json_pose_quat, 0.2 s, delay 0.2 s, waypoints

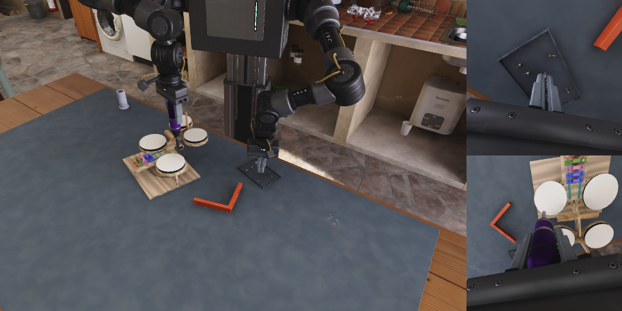R 488 -102 269, 0 0 -100, -55 -84 0, 35. L 392 173 35, 1 -3 -100, 20 -98 3, 2. Camera 1305 314 823, -76 -20 -62, -26 96 0
{"right": {"position": [0.488, -0.102, 0.269], "rotation": [0.000, 0.958, -0.287, 0.000], "gripper": 0.035}, "left": {"position": [0.392, 0.173, 0.035], "rotation": [0.014, 0.995, 0.102, 0.002], "gripper": 0.002}}

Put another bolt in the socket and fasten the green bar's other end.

{"right": {"position": [0.488, -0.101, 0.270], "rotation": [0.001, 0.959, -0.284, 0.000], "gripper": 0.025}, "left": {"position": [0.411, 0.142, 0.048], "rotation": [0.090, 0.996, -0.003, -0.004], "gripper": 0.000}}
